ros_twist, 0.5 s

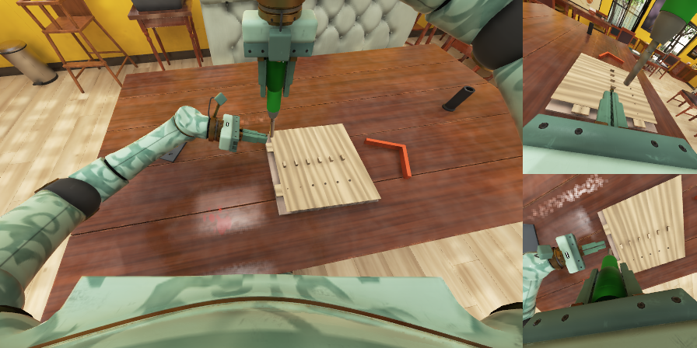R 509 -27 274, -1 -1 -100, 0 -100 1, 37. L 525 -3 106, 1 -96 -27, -98 -6 20, 2. Base. Head 0 60. Camera 174 0 501, 50 0 -87, 0 -100 0

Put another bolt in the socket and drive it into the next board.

right_twist: {linear: {x: 0.000, y: 0.000, z: 0.000}, angular: {x: 0.00, y: 0.00, z: 0.00}}
right_gripper: {position: 0.020}
left_twist: {linear: {x: -0.012, y: -0.025, z: 0.001}, angular: {x: -0.10, y: -0.33, z: -0.09}}
left_gripper: {position: 0.000}
cmd_vel: {linear: {x: 0.000, y: 0.000}, angular: {z: 0.000}}
head: {pan: 0.00, tilt: 0.00}
